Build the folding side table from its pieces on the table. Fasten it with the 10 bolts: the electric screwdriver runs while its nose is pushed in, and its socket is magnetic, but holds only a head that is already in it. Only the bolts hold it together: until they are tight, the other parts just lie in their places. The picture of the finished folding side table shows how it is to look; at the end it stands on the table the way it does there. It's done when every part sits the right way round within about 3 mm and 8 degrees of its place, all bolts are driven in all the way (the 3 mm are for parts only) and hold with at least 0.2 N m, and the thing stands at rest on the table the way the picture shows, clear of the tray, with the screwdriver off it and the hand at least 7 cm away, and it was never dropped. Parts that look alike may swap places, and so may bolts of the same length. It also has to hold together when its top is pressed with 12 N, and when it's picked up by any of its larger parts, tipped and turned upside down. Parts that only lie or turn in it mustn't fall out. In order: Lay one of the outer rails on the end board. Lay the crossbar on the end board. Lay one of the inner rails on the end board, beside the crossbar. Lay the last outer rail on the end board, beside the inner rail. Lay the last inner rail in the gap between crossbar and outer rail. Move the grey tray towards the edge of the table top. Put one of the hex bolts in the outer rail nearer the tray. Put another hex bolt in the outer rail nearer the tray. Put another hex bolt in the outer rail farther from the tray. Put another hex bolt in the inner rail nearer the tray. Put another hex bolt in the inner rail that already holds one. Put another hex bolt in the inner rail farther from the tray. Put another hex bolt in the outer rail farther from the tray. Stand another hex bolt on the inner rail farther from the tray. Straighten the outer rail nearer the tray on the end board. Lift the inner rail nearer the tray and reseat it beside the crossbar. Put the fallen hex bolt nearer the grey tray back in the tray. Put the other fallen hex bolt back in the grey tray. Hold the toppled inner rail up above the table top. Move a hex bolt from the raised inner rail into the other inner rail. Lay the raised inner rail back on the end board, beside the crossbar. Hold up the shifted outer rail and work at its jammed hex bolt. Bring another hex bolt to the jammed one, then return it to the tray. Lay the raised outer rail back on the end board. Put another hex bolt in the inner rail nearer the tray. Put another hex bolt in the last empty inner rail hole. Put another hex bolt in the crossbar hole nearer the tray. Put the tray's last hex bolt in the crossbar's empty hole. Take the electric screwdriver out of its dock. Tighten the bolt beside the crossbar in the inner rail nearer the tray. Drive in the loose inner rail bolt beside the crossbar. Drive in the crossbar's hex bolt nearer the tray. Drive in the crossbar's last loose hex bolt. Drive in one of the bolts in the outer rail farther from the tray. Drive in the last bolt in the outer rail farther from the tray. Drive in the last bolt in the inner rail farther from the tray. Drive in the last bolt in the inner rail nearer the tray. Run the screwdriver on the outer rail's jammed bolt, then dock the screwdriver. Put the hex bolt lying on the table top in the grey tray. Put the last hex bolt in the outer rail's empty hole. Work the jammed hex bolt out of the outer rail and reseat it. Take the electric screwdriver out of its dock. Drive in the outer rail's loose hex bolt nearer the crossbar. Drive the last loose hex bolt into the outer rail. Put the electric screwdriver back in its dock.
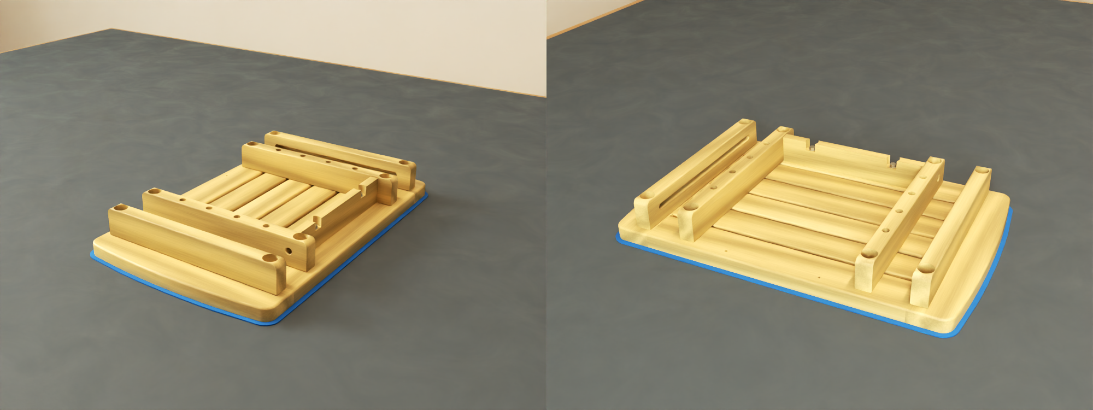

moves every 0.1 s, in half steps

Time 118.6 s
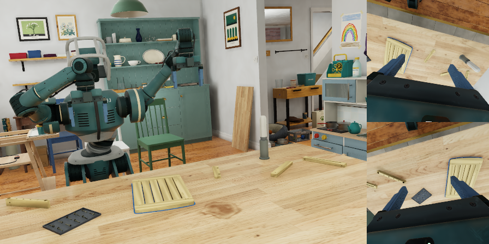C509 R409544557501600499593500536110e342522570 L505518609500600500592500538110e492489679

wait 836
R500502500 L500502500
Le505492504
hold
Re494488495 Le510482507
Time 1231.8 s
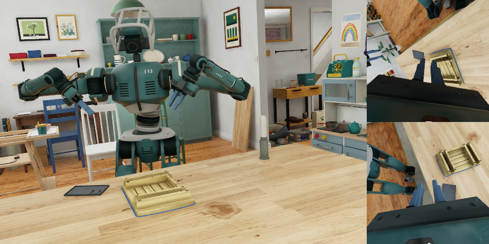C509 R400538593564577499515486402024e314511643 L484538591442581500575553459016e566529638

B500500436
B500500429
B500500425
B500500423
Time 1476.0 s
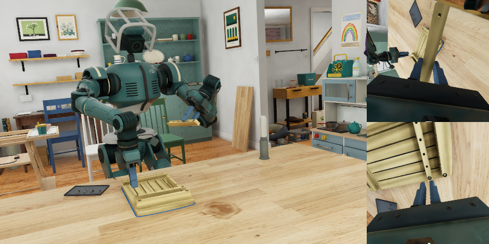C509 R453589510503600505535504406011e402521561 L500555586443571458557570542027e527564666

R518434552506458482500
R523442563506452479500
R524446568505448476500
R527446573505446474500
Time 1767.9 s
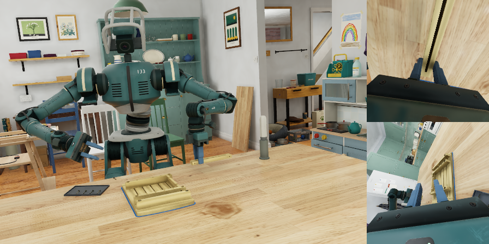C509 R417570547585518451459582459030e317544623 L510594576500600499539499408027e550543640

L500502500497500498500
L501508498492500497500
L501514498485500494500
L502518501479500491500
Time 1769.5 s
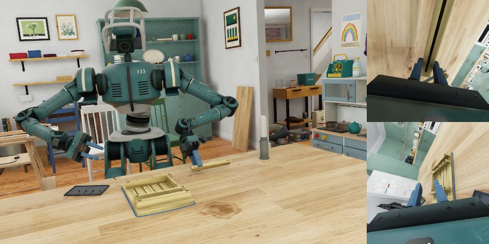C509 R417570547585518451459582459030e317544623 L510601577526569433527428436027e554550658

L499496502471500488500
L499496502471500488500
L500498503473500489500
L500496503477500490500
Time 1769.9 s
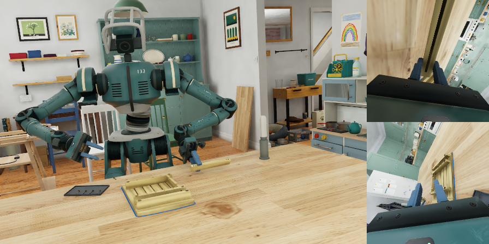C509 R417570547585518451459582459030e317544623 L509600578531552420520414453027e552553661

L499496502482500491500
L499494502483500492500
L499496502488500496500
hold
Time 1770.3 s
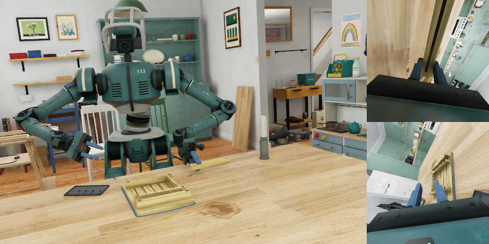C509 R417570547585518451459582459030e317544623 L509600578533542415517409462027e551555663

hold
hold
hold
hold
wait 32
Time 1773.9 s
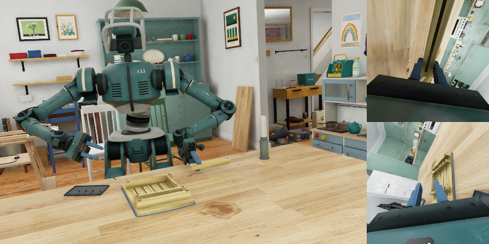C509 R417570547585518451459582459030e317544623 L509600578533542415517409462027e551555663

hold
hold
hold
hold
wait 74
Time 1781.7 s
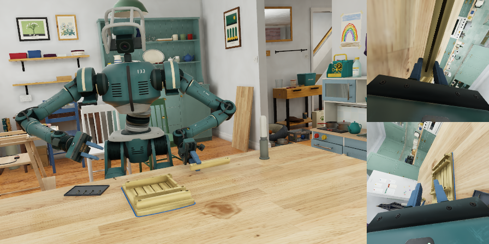C509 R417570547585518451459582459030e317544623 L509600578533542415517409462027e551555663

hold
hold
hold
hold
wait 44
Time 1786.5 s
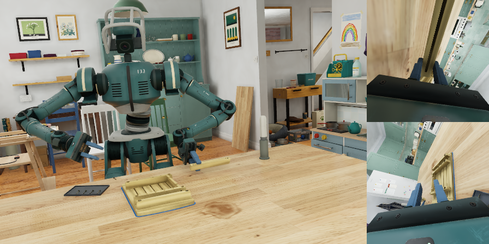C509 R417570547585518451459582459030e317544623 L509600578533542415517409462027e551555663

hold
hold
hold
hold
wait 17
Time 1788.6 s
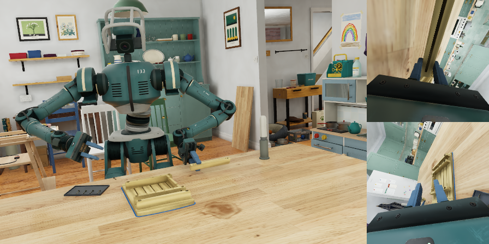C509 R417570547585518451459582459030e317544623 L509600578533542415517409462027e551555663

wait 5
R500500500500500500525
hold
hold
hold
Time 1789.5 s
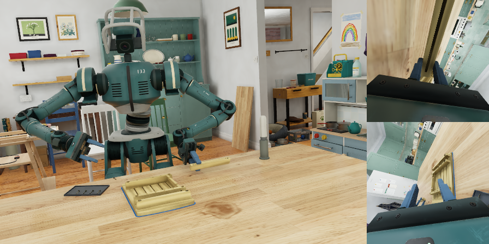C509 R417570547585518451459582459055e317544623 L509600578533542415517409462027e551555663

hold
hold
hold
hold
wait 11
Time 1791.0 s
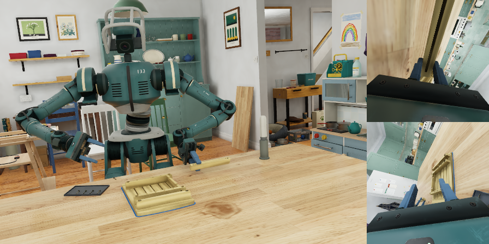C509 R417570547585518451459582459055e317544623 L509600578533542415517409462027e551555663

hold
hold
hold
hold
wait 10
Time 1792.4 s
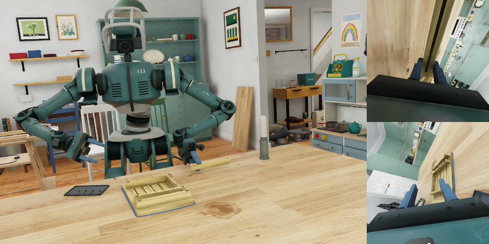C509 R417570547585518451459582459055e317544623 L509600578533542415517409462027e551555663

hold
hold
hold
hold
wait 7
